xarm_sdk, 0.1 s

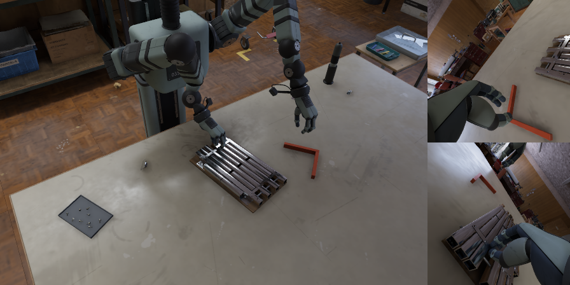R 371 -3 37, 17 0 -99, 95 26 16, 2, tips 13 34 103, 20 48 105, 6 50 106, -9 36 48. L 537 234 142, -1 0 -100, -100 -1 1, 22, tips 12 -22 104, 19 -56 106, 5 -57 105, -8 -34 55. Base. Camera 1088 -501 939, -58 39 -71, 55 84 1
right.set_servo_cartesian([370.7, -3.1, 37.5, 170.5, 2.7, 104.8])
right.set_gripper_position(24)
right.move_thumb(13.3, 34.0, 102.9)
right.move_index(19.5, 47.8, 104.8)
right.move_middle(5.6, 50.0, 105.6)
right.move_ring(-9.0, 35.9, 47.9)
left.set_servo_cartesian([536.7, 233.6, 141.5, 179.6, -0.2, -89.6])
left.set_gripper_position(227)
left.move_thumb(12.4, -22.3, 104.5)
left.move_index(19.4, -56.3, 105.8)
left.move_middle(4.9, -56.5, 104.9)
left.move_ring(-8.5, -33.7, 55.1)
base.move(0.0, 0.0, 0.0)

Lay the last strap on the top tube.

right.set_servo_cartesian([371.1, -3.0, 36.9, 170.5, 2.7, 104.8])
right.set_gripper_position(135)
right.move_thumb(12.8, 27.8, 104.0)
right.move_index(20.5, 55.6, 105.6)
right.move_middle(5.6, 51.6, 105.7)
right.move_ring(-9.0, 34.8, 52.5)
left.set_servo_cartesian([536.9, 233.6, 141.4, 179.6, -0.2, -89.6])
left.set_gripper_position(233)
left.move_thumb(12.2, -22.3, 104.5)
left.move_middle(4.9, -56.6, 104.9)
left.move_ring(-8.5, -33.7, 55.2)
base.move(0.1, 0.0, 0.0)
